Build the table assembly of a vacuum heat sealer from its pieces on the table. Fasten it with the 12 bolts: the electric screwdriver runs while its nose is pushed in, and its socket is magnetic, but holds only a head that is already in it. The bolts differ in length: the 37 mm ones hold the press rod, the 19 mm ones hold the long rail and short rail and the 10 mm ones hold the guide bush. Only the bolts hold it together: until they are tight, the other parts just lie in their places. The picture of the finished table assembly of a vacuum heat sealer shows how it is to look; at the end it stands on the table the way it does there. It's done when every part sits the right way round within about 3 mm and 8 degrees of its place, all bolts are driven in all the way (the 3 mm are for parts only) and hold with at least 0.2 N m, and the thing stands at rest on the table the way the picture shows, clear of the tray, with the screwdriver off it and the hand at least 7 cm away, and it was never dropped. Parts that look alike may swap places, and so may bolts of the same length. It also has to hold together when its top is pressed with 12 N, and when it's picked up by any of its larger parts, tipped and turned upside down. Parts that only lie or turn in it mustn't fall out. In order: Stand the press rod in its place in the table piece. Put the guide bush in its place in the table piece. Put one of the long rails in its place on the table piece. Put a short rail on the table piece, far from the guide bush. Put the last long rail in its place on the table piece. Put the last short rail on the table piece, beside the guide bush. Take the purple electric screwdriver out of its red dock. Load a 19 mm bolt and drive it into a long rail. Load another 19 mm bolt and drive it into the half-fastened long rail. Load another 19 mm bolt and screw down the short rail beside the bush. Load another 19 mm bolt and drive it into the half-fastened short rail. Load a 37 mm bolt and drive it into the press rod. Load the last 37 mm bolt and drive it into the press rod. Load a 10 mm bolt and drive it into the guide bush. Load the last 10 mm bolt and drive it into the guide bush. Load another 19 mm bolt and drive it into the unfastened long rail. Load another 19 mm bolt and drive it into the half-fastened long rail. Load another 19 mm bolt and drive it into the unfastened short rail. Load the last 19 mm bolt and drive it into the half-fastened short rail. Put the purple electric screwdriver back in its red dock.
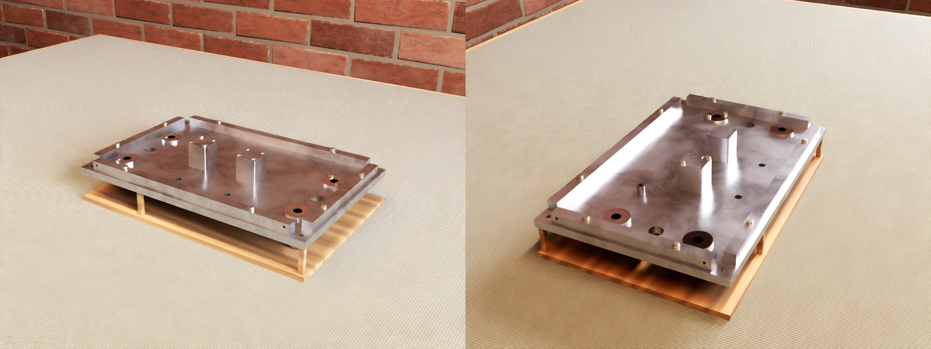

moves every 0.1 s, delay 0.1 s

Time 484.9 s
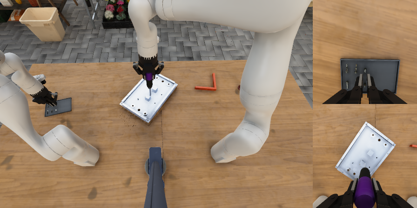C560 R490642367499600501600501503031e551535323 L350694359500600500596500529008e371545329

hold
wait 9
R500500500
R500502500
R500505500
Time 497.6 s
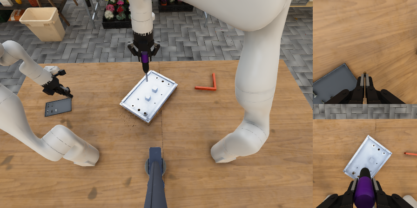C560 R485625383500600500600500503031e545540332 L382683367535594498588466467002e363546321

R496493512 L556490512509521480500
L556490512510520480500
L556490512512519480500
R500500500 L556490512513519480500
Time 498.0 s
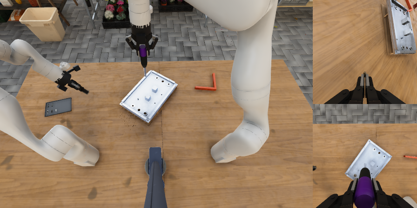C560 R484623386499600501600501503031e544541334 L405679372558582497563453438002e353555323

L556490512514518480500
L555490511515516480500
L555489511517515480500
L555489511518514480500
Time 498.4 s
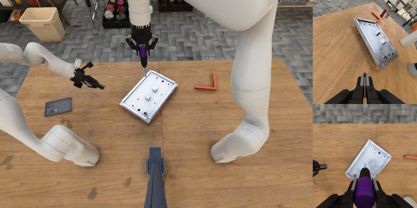C560 R484623386499600501600501503031e544541333 L428674377577564495532456416002e340571329

L555489512518513480500
L556490513519511480500
L556491513520510480500
L555491511520508480500
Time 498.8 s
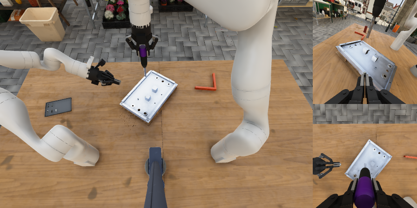C560 R484623386499600501600501503031e544541333 L452670383591542495505476403002e332596340

L552492509518506482500
L549494507515504486500
L543497505511503490500
L536499502506501494500
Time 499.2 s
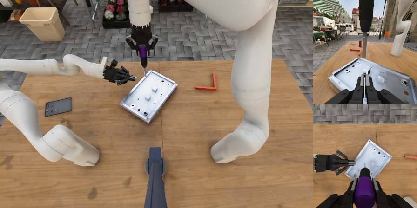C560 R484623386499600501600501503031e544541333 L472668386597524494495498400002e333620351

L527501500502500497500
L518501499
L510501500
hold
